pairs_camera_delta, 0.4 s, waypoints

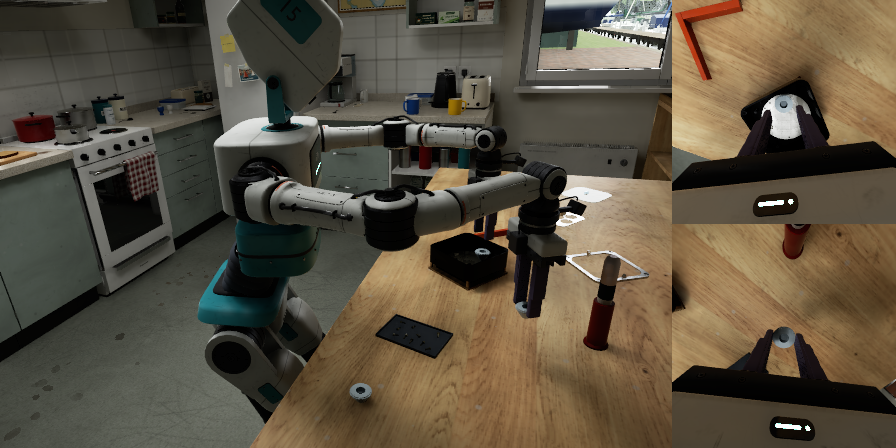R 381 160 918, 5 92 39, 14 38 -91, 41. L 410 21 1274, 5 92 38, 23 36 -90, 46. Base. Camera 650, -5 -92 -39

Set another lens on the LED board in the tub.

R: position x=+0 y=-11 z=-4 rotation rx=-0.3 ry=-0.1 rz=+0.4 grip=-10 | L: position x=+0 y=-10 z=-3 rotation rx=+0.0 ry=-0.1 rz=+0.2 | base forward=+0 left=+0 turn_left=+0.0
